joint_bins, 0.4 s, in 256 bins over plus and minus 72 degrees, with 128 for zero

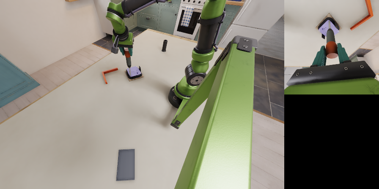R joints -26 9 -7 104 -47 78 71, 389 45 987, 18 -36 -91, 90 44 1, 37. Camera 20 439 1297, 33 -49 -81, -83 -56 0

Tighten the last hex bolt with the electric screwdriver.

128 128 128 129 128 127 129 72
